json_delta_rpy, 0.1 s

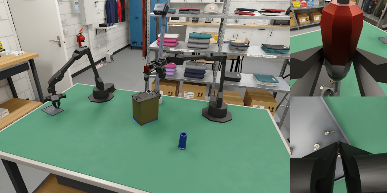R 345 -680 775, -1 0 -100, -70 71 1, 3. L 217 -19 1082, 78 -55 -31, -57 -82 2, 33. Camera 1341 318 1507, -85 -26 -45, -29 96 0

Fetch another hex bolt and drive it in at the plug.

{"right": {"position": {"x": -0.5, "y": 0.4, "z": 0.0}, "rotation": {"roll": 0.1, "pitch": 0.1, "yaw": 0.0}, "grip": 0.00}, "left": {"grip": 0.34}}
